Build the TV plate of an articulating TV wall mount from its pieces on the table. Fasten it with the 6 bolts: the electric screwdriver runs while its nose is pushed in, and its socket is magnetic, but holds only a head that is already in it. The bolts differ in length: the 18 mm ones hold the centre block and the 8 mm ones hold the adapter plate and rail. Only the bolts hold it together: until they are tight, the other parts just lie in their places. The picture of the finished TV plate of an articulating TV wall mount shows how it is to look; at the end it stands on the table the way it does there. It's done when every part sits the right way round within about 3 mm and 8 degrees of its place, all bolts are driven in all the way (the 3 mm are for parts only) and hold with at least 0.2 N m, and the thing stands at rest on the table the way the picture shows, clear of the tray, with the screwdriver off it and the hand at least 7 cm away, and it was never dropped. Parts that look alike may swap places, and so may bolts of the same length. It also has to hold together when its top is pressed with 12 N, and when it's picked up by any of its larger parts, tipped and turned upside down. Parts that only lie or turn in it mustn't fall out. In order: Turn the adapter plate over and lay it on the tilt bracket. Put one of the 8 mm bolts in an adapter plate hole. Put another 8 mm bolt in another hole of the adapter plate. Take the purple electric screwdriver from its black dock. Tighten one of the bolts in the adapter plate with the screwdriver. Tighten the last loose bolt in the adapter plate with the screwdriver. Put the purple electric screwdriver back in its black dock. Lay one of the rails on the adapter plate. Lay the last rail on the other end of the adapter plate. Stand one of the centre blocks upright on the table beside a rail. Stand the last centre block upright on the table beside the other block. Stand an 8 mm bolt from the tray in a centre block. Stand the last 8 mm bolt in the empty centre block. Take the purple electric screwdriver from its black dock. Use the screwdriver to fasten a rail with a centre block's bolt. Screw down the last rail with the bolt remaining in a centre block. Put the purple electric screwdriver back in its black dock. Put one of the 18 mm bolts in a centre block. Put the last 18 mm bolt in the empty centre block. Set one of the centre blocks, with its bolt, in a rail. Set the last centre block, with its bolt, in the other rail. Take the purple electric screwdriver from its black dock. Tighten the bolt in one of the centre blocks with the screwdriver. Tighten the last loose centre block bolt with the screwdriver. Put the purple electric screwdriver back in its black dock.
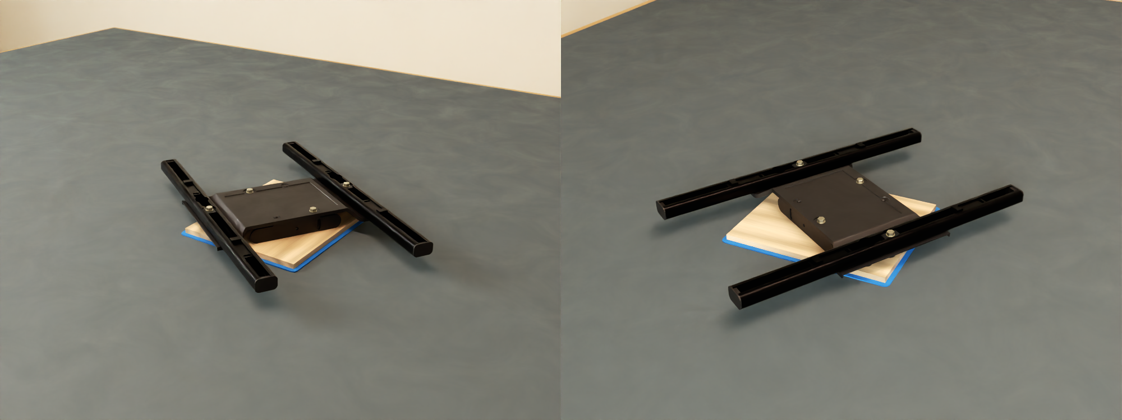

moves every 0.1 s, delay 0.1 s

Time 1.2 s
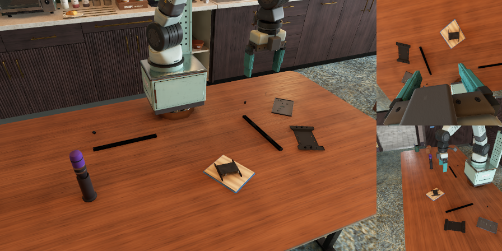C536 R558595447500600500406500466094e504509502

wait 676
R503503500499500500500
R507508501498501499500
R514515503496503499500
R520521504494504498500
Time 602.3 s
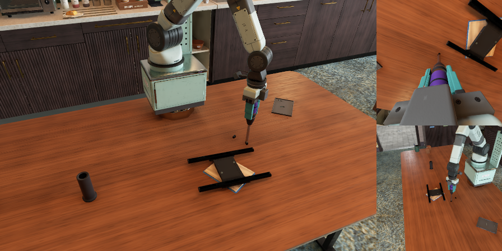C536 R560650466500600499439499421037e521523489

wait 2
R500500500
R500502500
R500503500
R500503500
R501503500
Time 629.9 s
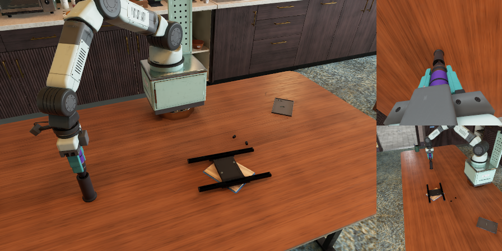C536 R414649398500600501517501401037e433545463

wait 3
R499499500
R498499501
hold
hold
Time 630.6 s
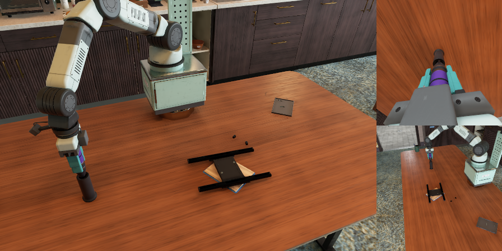C536 R414649398500600500517501401037e433546463

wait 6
R500501500
R500503500
R500504500
R500504500
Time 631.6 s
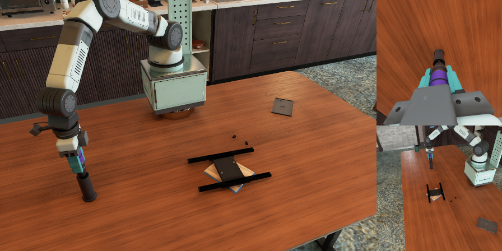C536 R414650398500600500517501401037e433546463

R499504500
R500504500
R500503500
R500504500
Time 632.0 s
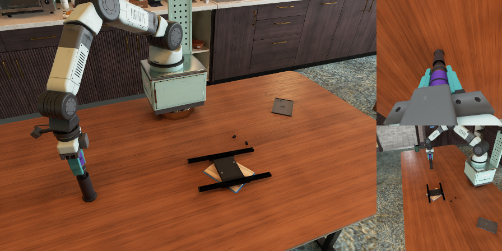C536 R414652398500600500517501401037e432547463

R499504500
R500498500
hold
hold
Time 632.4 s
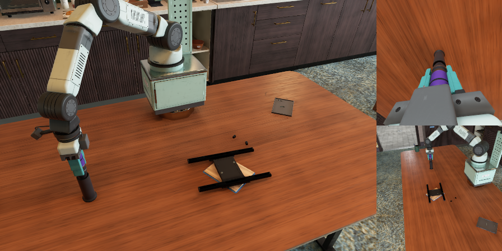C536 R414652398500600501517501401037e432547463

hold
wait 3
R500500500500500500519
hold
hold
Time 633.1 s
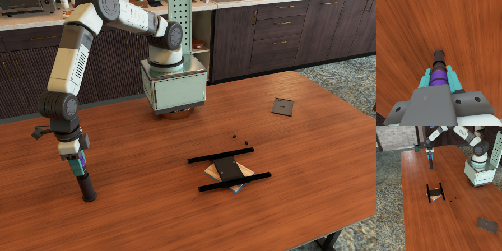C536 R414652398500600500517501401037e432547463

hold
hold
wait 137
R500499500
R500493500
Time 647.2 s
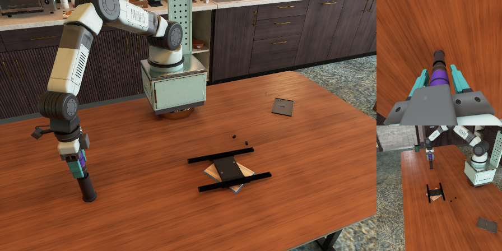C536 R414652398500600500517501401056e432547463

R500485500
R499474500
R499466500
R501460499
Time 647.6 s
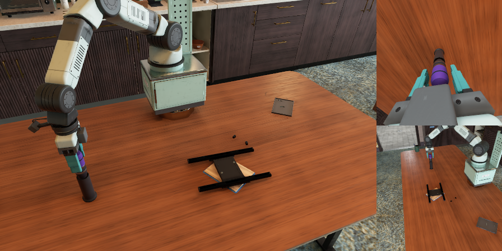C536 R414644398500600500517500401056e433544464

R505461497500498500503
R519471493500494500500
R535488490500490500500
R548500488500487499495
